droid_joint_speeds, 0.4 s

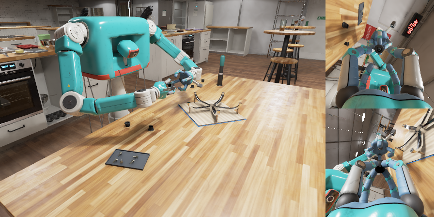R joints 22 27 -33 97 -63 51 -55, 402 -16 192, 0 100 0, -39 0 -92, 17, tips 0 -14 123, 14 0 122, 0 17 123, -16 0 123. L joints 30 44 -48 98 -34 43 -29, 403 60 191, 0 -100 0, 93 0 37, 50, tips 0 32 123, 31 0 123, 0 -31 123, -31 0 123. Torso joints 468. Base. Camera 926 -860 512, -51 76 -41, 83 56 0

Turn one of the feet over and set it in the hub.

[0.03, -0.04, -0.02, -0.03, -0.01, -0.01, 0.00, 0.98, 0.000, 0.000, 0.000, 0.003, 0.000, 0.001, 0.000, 0.000, 0.000, 0.000, 0.000, 0.000, 0.14, -0.24, -0.16, -0.05, -0.12, -0.23, 0.08, 0.60, 0.000, 0.000, 0.000, 0.000, 0.000, 0.000, 0.000, 0.000, 0.000, 0.000, 0.000, 0.000, 0.000, 0.000, 0.000, 0.000]
